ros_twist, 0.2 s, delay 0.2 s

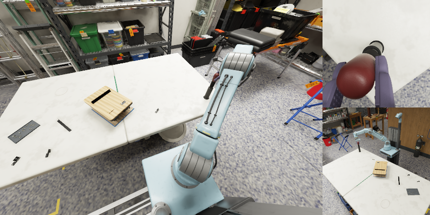R 504 -435 206, 23 40 -89, 88 -47 2, 34. Base. Camera 11 159 678, 59 -21 -78, -34 -94 0

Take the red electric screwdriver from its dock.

twist: {linear: {x: -0.004, y: 0.001, z: 0.004}, angular: {x: 0.00, y: 0.00, z: 0.00}}
gripper: {position: 0.026}
cmd_vel: {linear: {x: 0.000, y: 0.000}, angular: {z: 0.00}}
